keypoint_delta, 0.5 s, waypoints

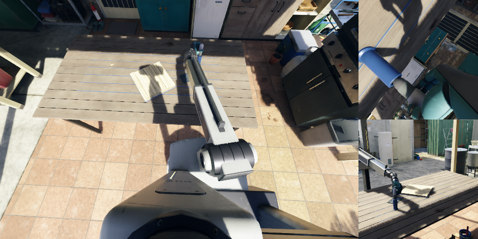R 181 722 914, 85 21 48, -52 22 82, 26, tips 16 27 121, 21 69 123, 5 66 124, -11 64 119, -27 66 108. Base. Camera 884, 0 93 36, 100 0 0

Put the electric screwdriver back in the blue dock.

R500509499493502512509496487t501539480i500489498m500473485r500497499l500500500 B500500500
